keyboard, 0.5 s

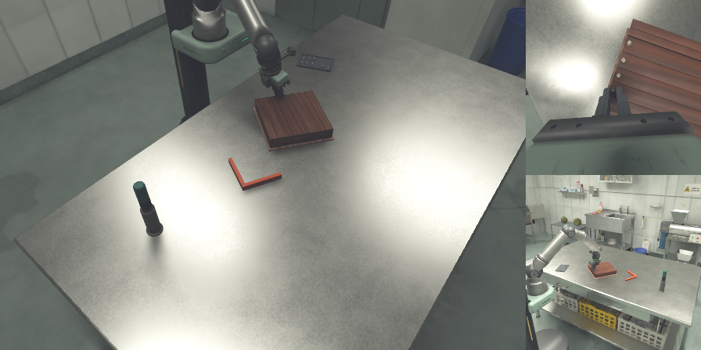R 63 869 1165, 23 96 18, 61 0 -79, 11. Base. Camera 933, 0 75 66, 100 0 0

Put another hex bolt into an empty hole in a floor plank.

> d14 r16 w18 i6 e10 j2
